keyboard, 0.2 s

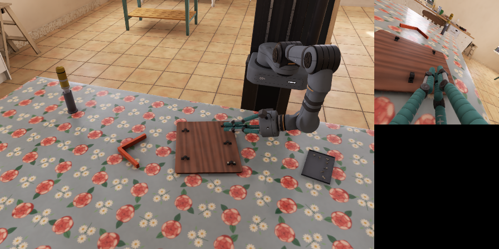R 155 714 924, -91 30 29, -17 -90 39, 9. Base. Camera 766, -1 60 80, 100 1 0

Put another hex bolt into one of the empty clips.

> d1 f4 s1 i10 q3 l1 x2
